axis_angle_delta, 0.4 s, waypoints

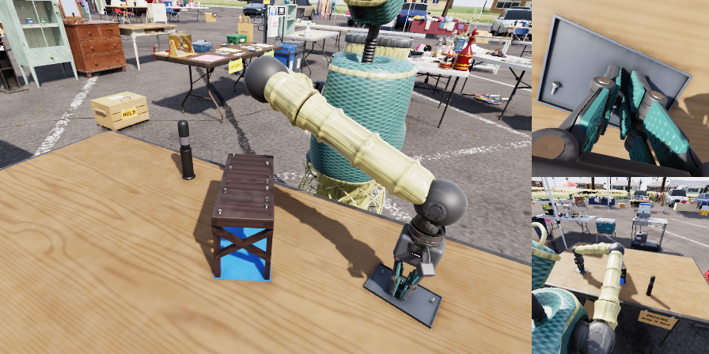R 714 271 25, 3 -1 -100, -14 -99 1, 11. Base. Camera 1244 162 564, -77 -36 -53, -45 89 5

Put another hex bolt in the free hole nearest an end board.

position: 0.0 0.0 -0.6; rotation: 0.52 -0.84 -0.12 0.1; gripper: 0.5
base: 0.0 0.0 0.0
